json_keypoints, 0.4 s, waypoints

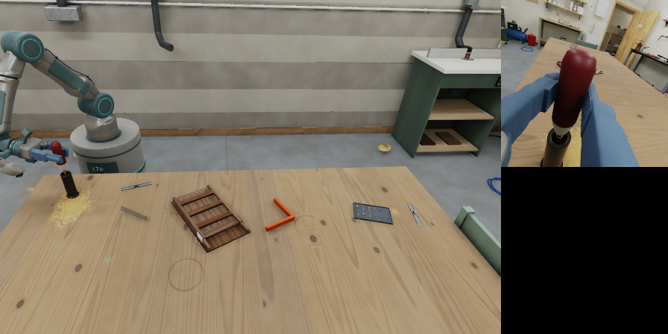R 486 -14 956, 24 96 -15, 97 -25 0, 32. Base. Camera 1591 582 1654, -82 10 -56, 10 99 3
{"arm": {"points": [456.8, -128.8, 973.8, 460.7, -7.3, 955.9, 511.3, -20.2, 955.8]}, "base": [0.0, 0.0, 0.000]}

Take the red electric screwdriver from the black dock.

{"arm": {"points": [456.5, -129.1, 1052.5, 464.9, -8.8, 1034.9, 506.1, -19.2, 1034.8]}}
